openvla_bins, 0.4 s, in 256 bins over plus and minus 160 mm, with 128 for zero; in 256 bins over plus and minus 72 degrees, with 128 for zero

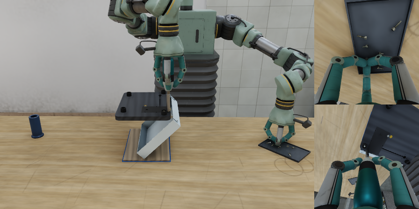R 39 -66 833, 3 93 38, 17 -38 91, 23, tips 0 -19 146, 19 12 146, -14 8 146. L 457 147 1008, 1 93 37, -40 34 -85, 1, tips 0 10 131, 7 -5 129, -7 -4 130. Base. Camera 515, -1 -93 -37

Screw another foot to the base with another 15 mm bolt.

126 128 128 128 128 128 14 128 128 128 128 128 128 128 128 128 128 128 128 128 128 128 0 128 128 128 128 128 128 129 128 128 128 128 128
